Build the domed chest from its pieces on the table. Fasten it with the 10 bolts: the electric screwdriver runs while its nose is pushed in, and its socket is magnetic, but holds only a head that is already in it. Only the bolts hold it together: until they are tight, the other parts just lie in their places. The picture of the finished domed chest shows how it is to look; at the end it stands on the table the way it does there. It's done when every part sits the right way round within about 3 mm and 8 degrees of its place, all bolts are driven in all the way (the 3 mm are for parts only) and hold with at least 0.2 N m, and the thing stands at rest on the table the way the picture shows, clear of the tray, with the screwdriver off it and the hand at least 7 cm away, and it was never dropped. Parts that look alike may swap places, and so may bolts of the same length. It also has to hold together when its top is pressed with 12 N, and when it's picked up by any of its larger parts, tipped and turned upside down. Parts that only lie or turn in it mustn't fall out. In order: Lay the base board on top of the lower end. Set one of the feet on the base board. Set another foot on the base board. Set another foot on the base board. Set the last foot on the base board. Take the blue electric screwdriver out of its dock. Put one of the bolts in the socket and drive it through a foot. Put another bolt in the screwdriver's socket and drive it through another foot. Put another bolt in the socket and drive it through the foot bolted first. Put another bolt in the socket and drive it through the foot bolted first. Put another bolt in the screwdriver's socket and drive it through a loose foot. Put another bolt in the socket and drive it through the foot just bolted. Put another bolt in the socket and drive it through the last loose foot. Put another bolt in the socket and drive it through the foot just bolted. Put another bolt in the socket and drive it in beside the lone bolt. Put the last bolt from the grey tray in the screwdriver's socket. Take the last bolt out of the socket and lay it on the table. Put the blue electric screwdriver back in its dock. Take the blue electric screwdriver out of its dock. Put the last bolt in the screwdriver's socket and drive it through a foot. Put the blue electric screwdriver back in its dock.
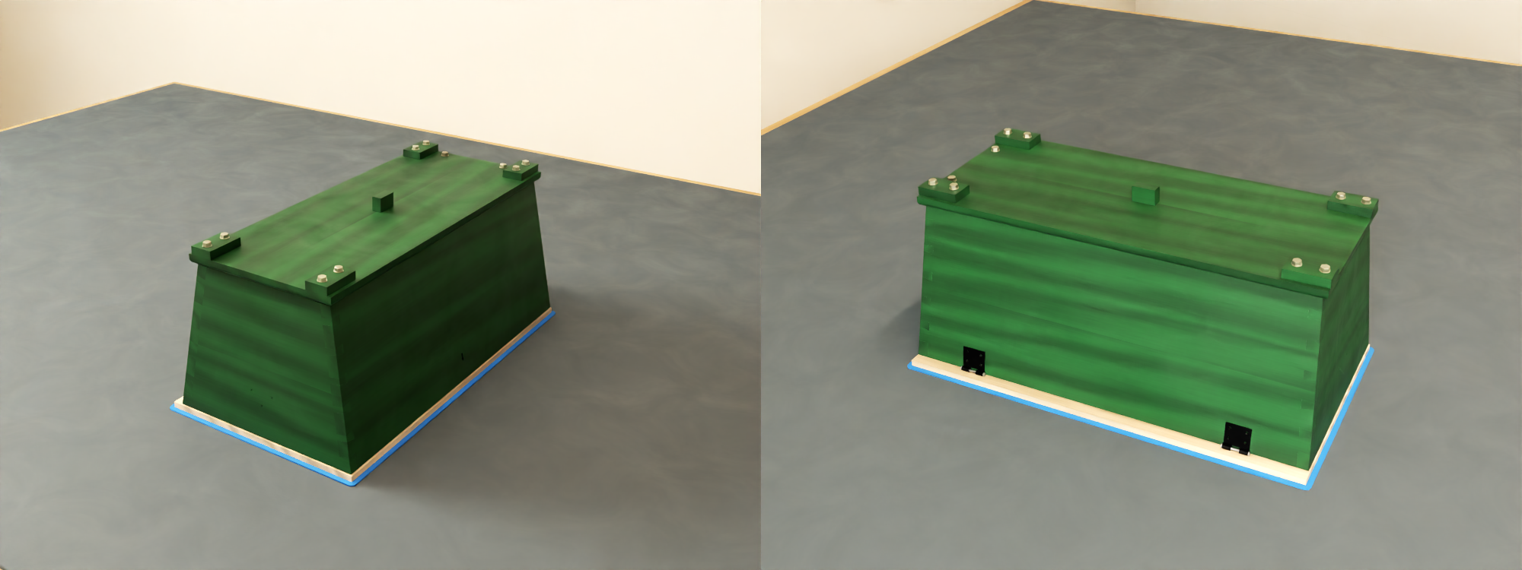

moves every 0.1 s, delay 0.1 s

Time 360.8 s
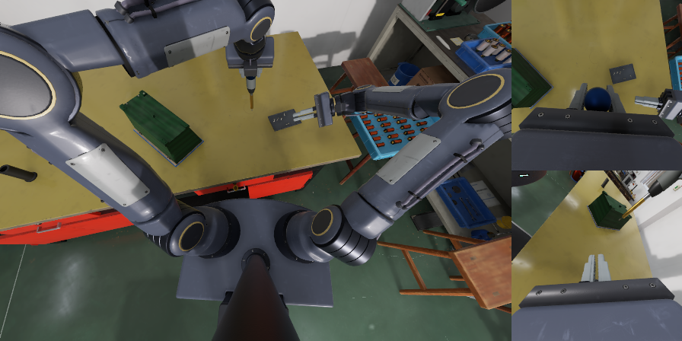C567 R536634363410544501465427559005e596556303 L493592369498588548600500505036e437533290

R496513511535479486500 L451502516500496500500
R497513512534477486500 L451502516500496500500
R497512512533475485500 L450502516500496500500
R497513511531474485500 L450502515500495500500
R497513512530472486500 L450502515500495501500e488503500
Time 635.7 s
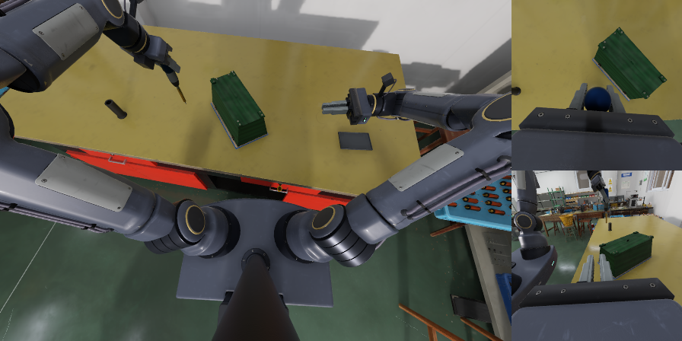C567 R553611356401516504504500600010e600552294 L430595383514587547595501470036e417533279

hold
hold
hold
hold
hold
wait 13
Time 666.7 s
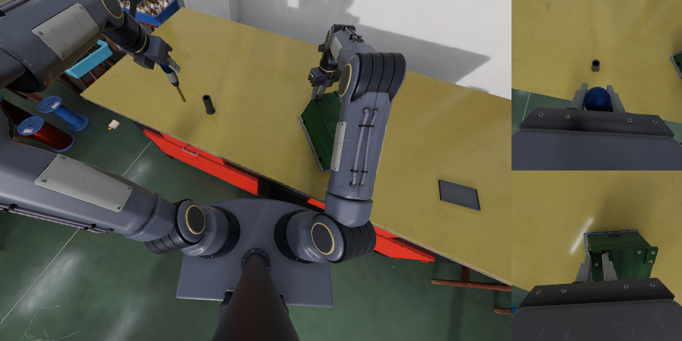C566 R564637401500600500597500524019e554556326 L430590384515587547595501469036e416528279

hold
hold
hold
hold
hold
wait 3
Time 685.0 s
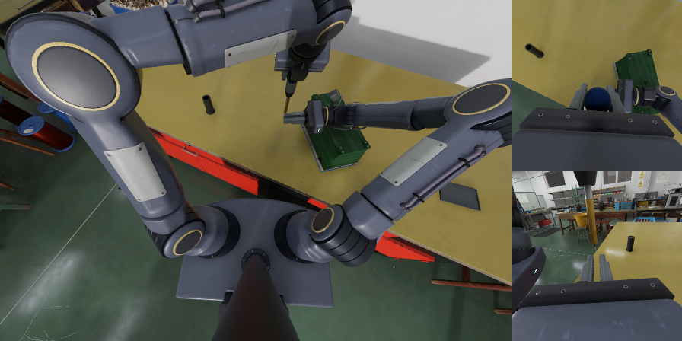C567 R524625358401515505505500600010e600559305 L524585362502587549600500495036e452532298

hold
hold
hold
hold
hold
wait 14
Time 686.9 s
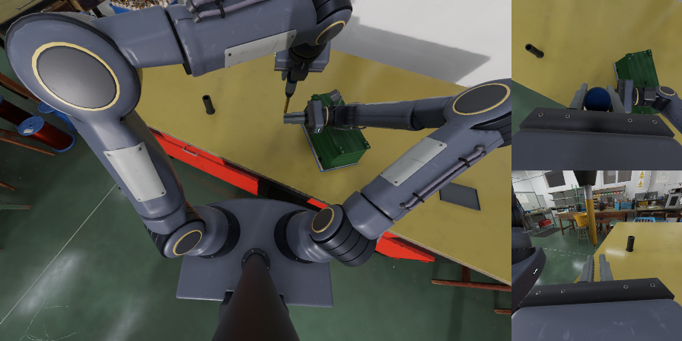C567 R524625358401515505505500600010e600559305 L524585362502587549600500495036e452532298

hold
hold
hold
hold
hold
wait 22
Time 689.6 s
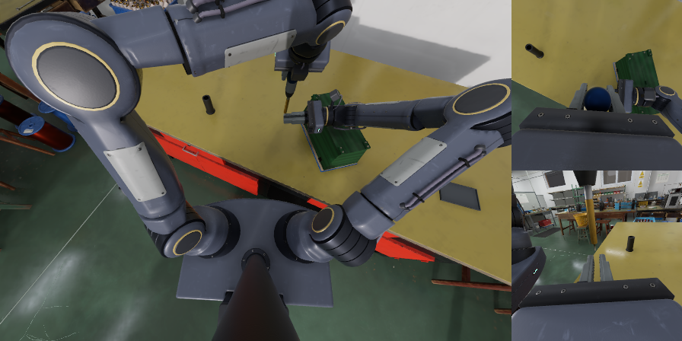C567 R524625358401515505505500600010e600559305 L524585362502587549600500495036e452532298

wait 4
L500499499
L500500499
L500501499
L500501499
L499502499
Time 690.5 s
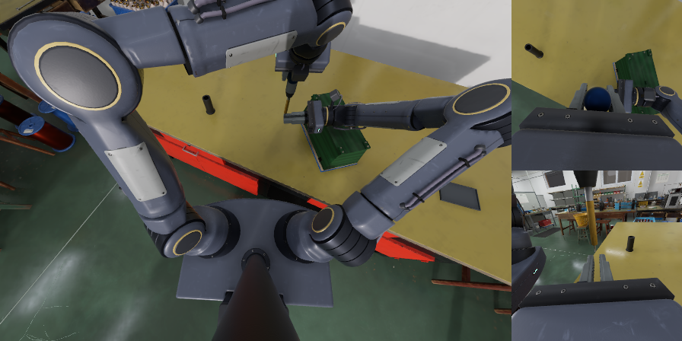C567 R524625358401515505505500600010e600559305 L525586362502587549600500495036e453532299

L499504499
L499505499
L499505499
L499504498e499503505
L499503498
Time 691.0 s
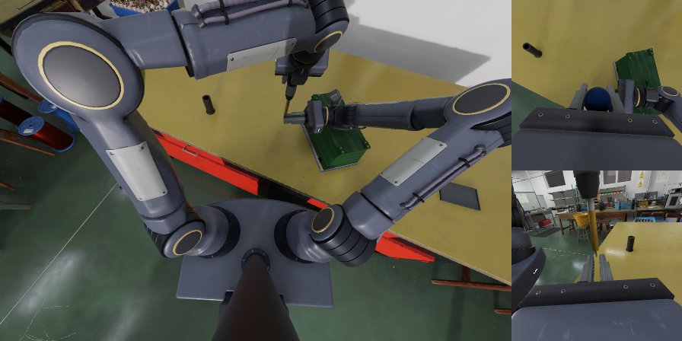C567 R524625358401515505505500600010e600559305 L525588362503587549600500495036e453532299

L499502499
R499499499500499500490 L499501499
hold
hold
hold
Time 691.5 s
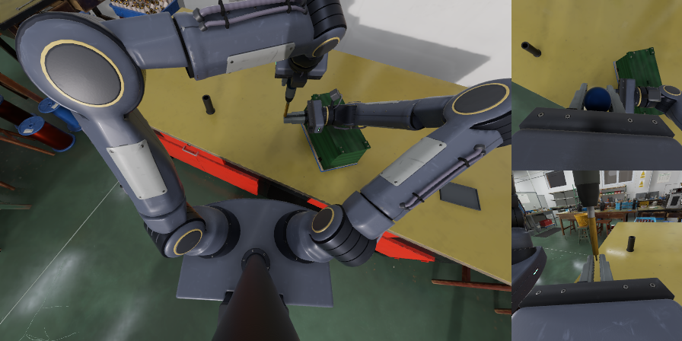C567 R524625358401515504504500600004e600559305 L525590362503587549600500495036e452533300

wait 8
L499498499
L499497499
L499496498
L499494498
R499500499 L498491498
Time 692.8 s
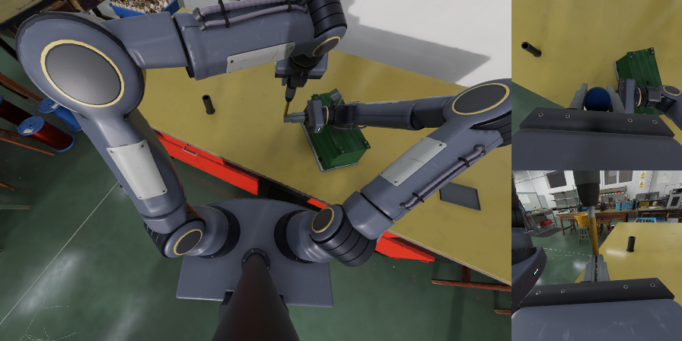C567 R524624358401515504504500600002e600559305 L525590362502587549600500495036e453533300

L498490498
L499492499
L499494499
L499495499
hold
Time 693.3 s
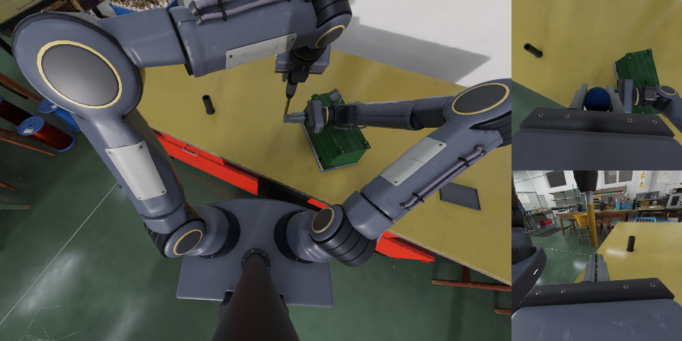C567 R524625358401515504504500600002e600559305 L525586362502587549600500495036e452533300

hold
hold
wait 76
R499495499
R498490499
R498485498
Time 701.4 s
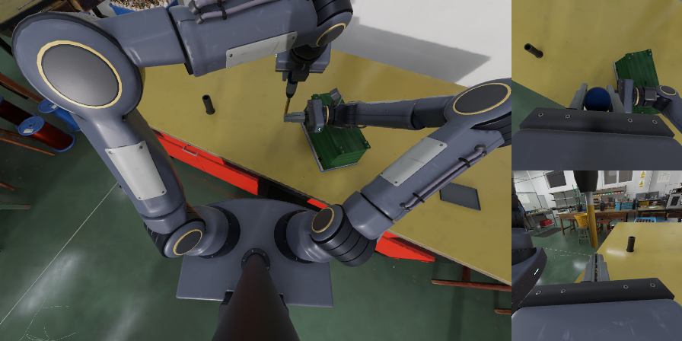C567 R524623358401515504504500600002e600558305 L525586362502587549600500495036e452533300

R499482498
R500483498
R498485498
R498489498500500501500
hold
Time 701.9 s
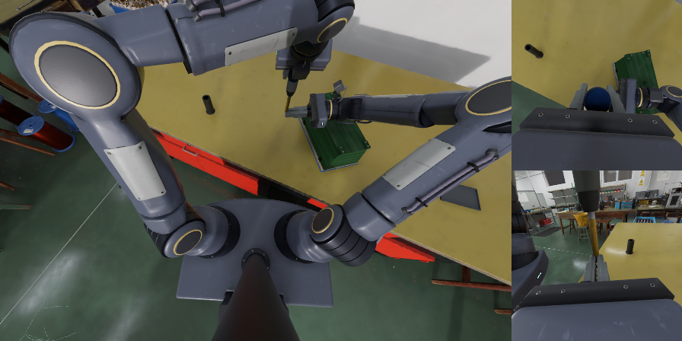C567 R524617358402517505505500600002e598553301 L525584362503587549600499495036e452533299

R499494499
hold
hold
hold
B500499496
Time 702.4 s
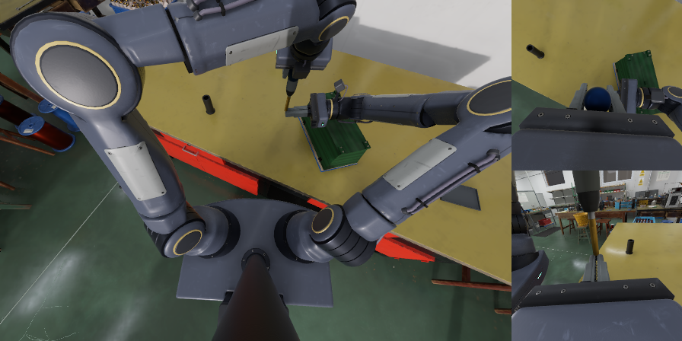C567 R524617358402517505505500600001e598553300 L525584362502587550600500496036e453533299

B500496486
R498495499 B499493473
B499489460
B499486449
L503507498498500498500 B500505517
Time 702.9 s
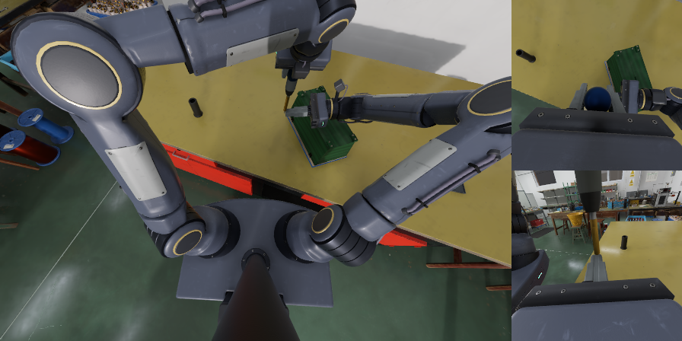C567 R530616357402517506507500600000e601552299 L530583361502586551600502494036e456532299

hold
hold
L501505496
hold
hold
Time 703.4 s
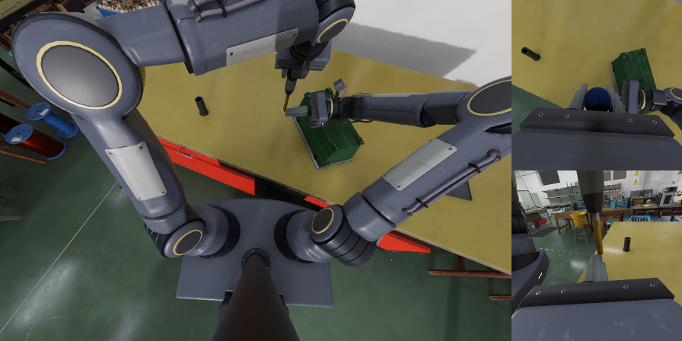C567 R525616358402517504505500600000e599553300 L525584362501587550600501496036e454533299

hold
hold
hold
R498497499
hold
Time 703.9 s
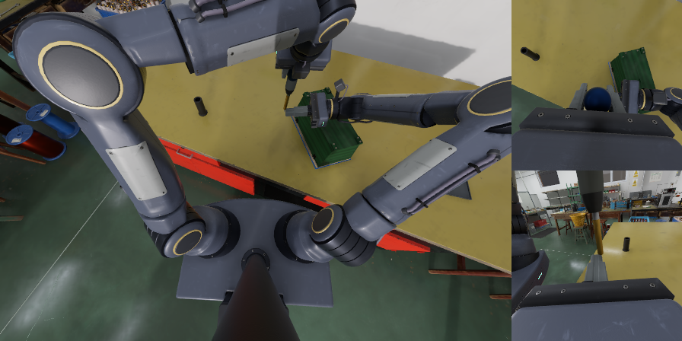C567 R528616354402517506506500600000e601553295 L528584358501587550600502495036e456533296

hold
hold
hold
hold
hold
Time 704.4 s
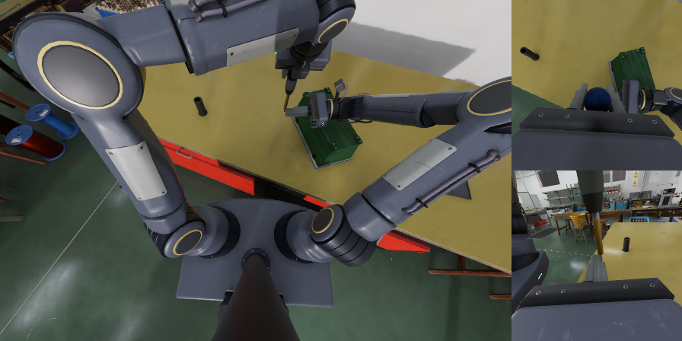C567 R528617354402516506506500600000e601553295 L528584358502587550600501495036e456533296

hold
hold
hold
hold
hold
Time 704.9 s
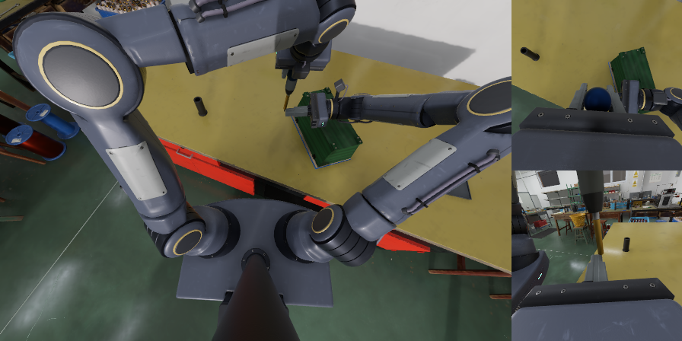C567 R528616354402516506506500600000e601553295 L528584358501587550600502495036e456533296

hold
hold
hold
hold
hold
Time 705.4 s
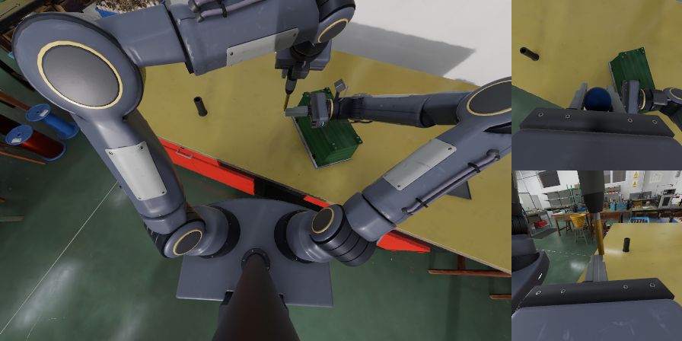C567 R528616354401516506506500600000e601553295 L528584358502587550600501495035e456533296

hold
hold
hold
hold
hold
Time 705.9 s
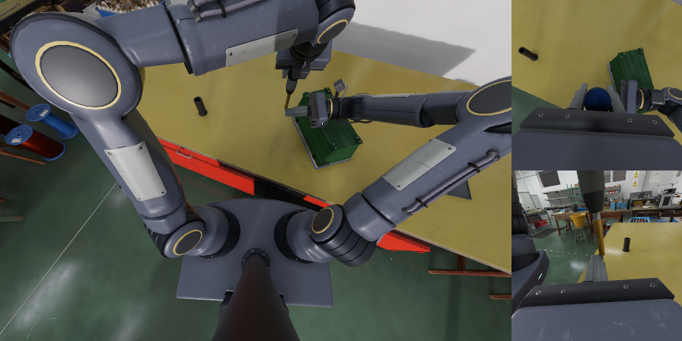C567 R528616354401516506506500600000e601553295 L528584358503586550600500495036e455533296

hold
hold
hold
hold
hold
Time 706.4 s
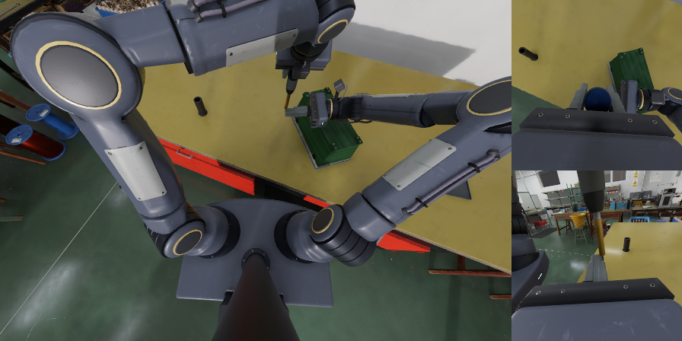C567 R528616354402516506506500600000e601553295 L528584358503586550600500495036e455533296

hold
hold
hold
hold
hold
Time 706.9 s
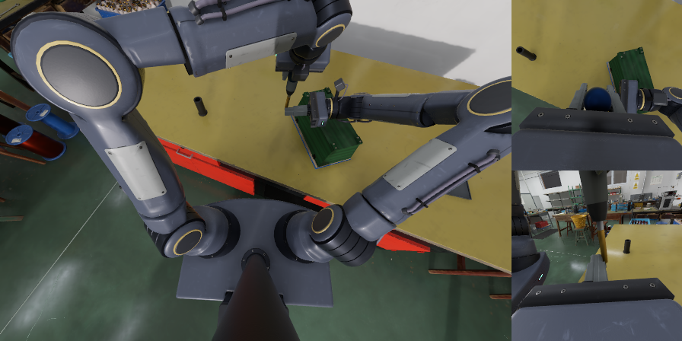C567 R527615354401515505505500600000e601553295 L529585358503586550600499494036e455533297

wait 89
R501501499
R501501496
R501501493
R502501493
R505501493
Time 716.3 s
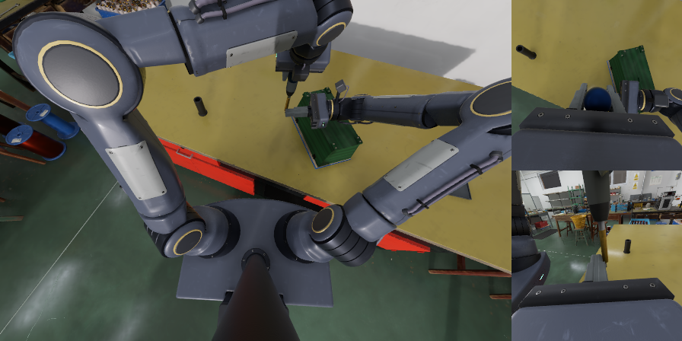C567 R528615352401515506506500600000e601552294 L529586358503587549600500494036e455533297

R510500493
R516498495
R519496496
R519496497
R515497497
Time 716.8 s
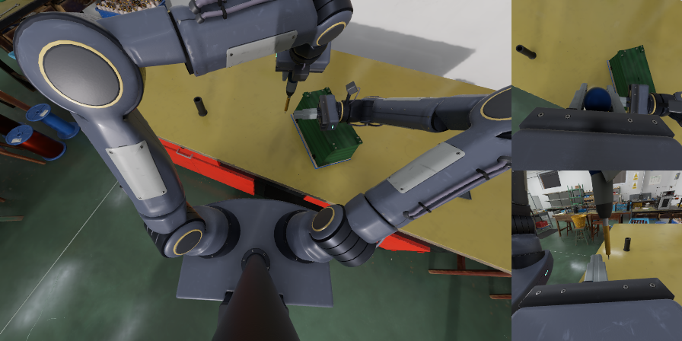C567 R536614350401515506506500600000e602551291 L529586358503587549600500494036e455533297

R509498498
R505499498
hold
R499499499
hold
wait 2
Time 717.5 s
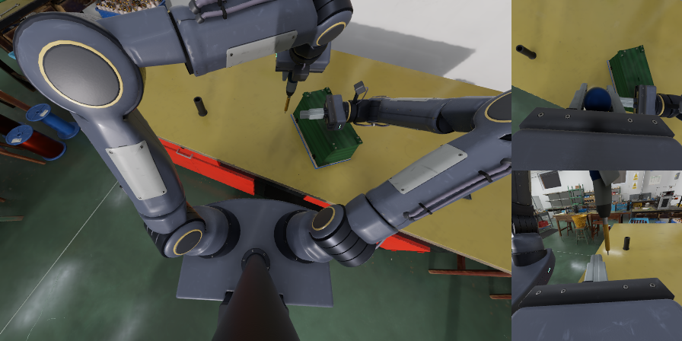C567 R540614349401515506506500600000e603551289 L529586358503587549600500494036e455533297

hold
hold
hold
hold
hold
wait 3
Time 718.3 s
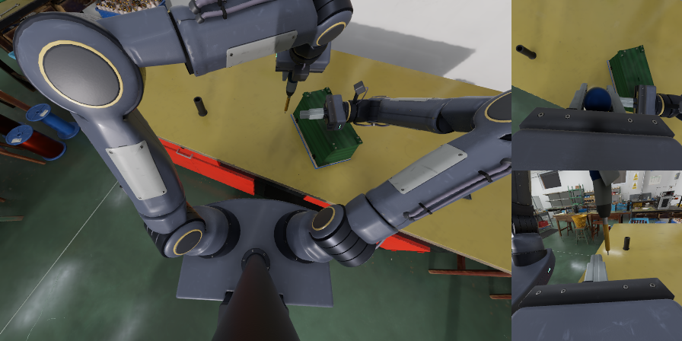C567 R540614349401515506506500600000e603551289 L529586358503587549600500494036e455533297

hold
hold
hold
hold
hold
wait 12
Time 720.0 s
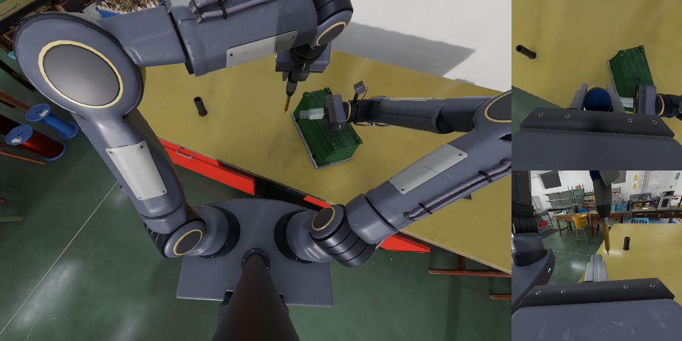C567 R540614349401515506506500600000e603551289 L529586358503587549600500494036e455533297

hold
hold
hold
hold
hold
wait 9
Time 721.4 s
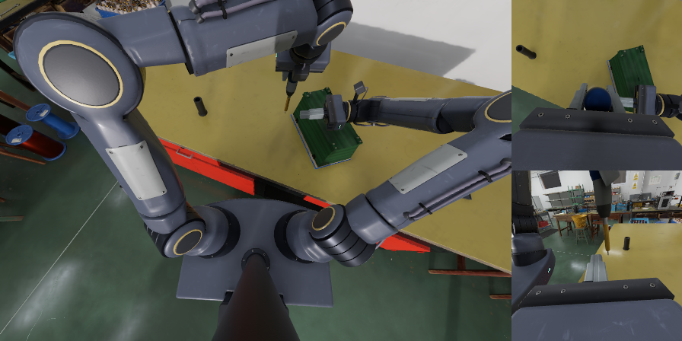C567 R540614349401515506506500600000e603551289 L529586358503587549600500494036e455533297

hold
hold
hold
hold
hold
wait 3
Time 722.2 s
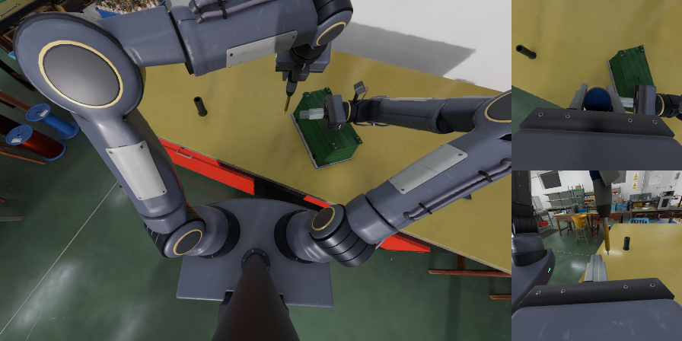C567 R540614349401515506506500600000e603551289 L529586358503587549600500494036e455533297

hold
hold
hold
hold
hold
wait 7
